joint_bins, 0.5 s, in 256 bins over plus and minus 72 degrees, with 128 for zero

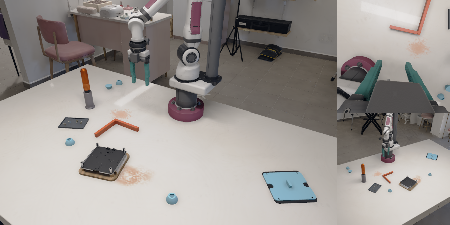R joints 42 -10 139 -14 60 -67, 161 -137 952, 1 2 -100, 14 -99 -2, 54. Camera 973 529 1455, -71 -46 -53, -54 84 0

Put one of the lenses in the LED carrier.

167 154 115 133 113 88 172
